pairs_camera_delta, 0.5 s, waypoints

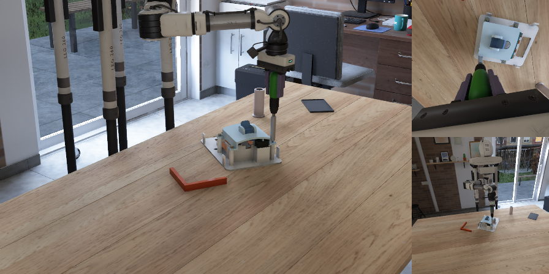R 209 -138 1809, 1 93 38, -67 -28 69, 34. Base. Camera 779, 0 -93 -37

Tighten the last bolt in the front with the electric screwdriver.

position x=+0 y=+5 z=+1 rotation rx=-0.1 ry=-0.3 rz=-0.2 grip=-10 | base forward=+0 left=+0 turn_left=+0.0
